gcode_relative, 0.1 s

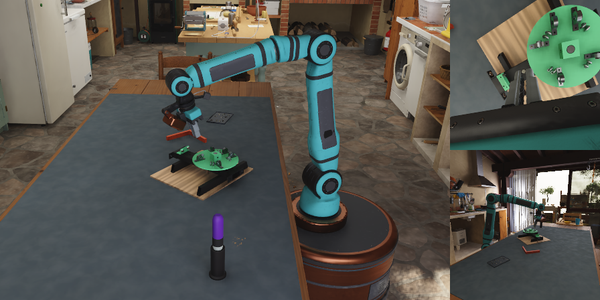R 591 201 162, -23 -20 -95, -63 78 -1, 6. Base. Camera 379 1782 846, 6 -90 -43, -100 -7 1

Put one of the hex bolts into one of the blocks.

G91 G1 X0.8 Y18.2 Z-6.5 A-1.6 B2.0 C-0.2 S0.0
